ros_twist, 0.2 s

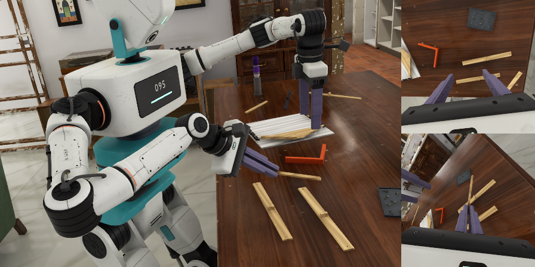R 466 -16 191, 46 60 -66, 0 -74 -67, 6. L 512 176 266, -5 8 -100, 55 -83 -9, 88. Base. Camera 795 -832 663, -50 78 -37, 86 49 -13

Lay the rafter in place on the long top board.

right_twist: {linear: {x: -0.005, y: 0.031, z: -0.005}, angular: {x: 0.15, y: 0.03, z: 0.00}}
right_gripper: {position: 0.000}
left_twist: {linear: {x: -0.002, y: -0.027, z: -0.015}, angular: {x: 0.16, y: 0.20, z: 1.45}}
left_gripper: {position: 0.048}
cmd_vel: {linear: {x: 0.000, y: 0.000}, angular: {z: 0.00}}
